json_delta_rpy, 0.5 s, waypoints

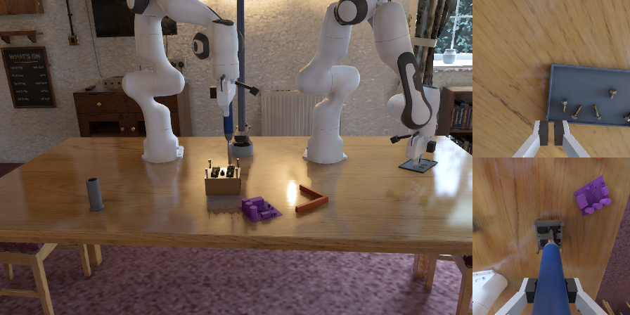R 405 -3 292, -1 0 -100, 100 0 -1, 32. L 208 691 46, -1 -2 -100, -82 57 0, 7. Camera 1678 178 585, -93 -12 -34, -11 99 -4

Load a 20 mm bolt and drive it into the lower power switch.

{"right": {"position": {"x": 0.0, "y": 0.1, "z": 1.0}, "grip": 0.00}, "left": {"position": {"x": -11.7, "y": 6.9, "z": -4.0}, "rotation": {"roll": 1.1, "pitch": -0.7, "yaw": -0.1}, "grip": 0.10}}
